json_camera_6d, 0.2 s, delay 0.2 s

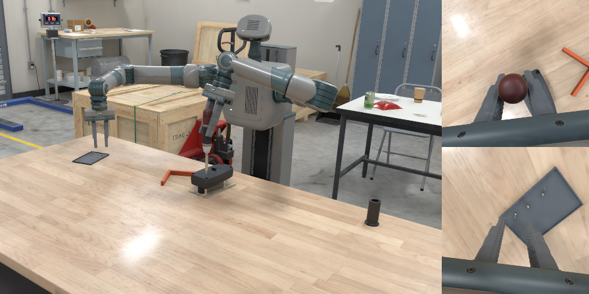R -544 -12 2140, -3 95 31, -94 8 -33, 36. L -53 -54 1682, -31 94 10, -57 -27 78, 33. Camera 730, 3 -95 -31
{"right": {"position": [-0.544, -0.012, 2.140], "rotation": [0.337, 0.302, -0.892, -0.941, 0.078, -0.329], "gripper": 0.036}, "left": {"position": [-0.053, -0.054, 1.682], "rotation": [-0.762, -0.186, -0.620, -0.567, -0.271, 0.778], "gripper": 0.033}}

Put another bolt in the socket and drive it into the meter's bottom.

{"right": {"position": [-0.545, 0.015, 2.147], "rotation": [0.336, 0.307, -0.890, -0.941, 0.073, -0.330], "gripper": 0.011}, "left": {"position": [-0.051, -0.043, 1.688], "rotation": [-0.761, -0.187, -0.621, -0.567, -0.272, 0.778], "gripper": 0.015}}
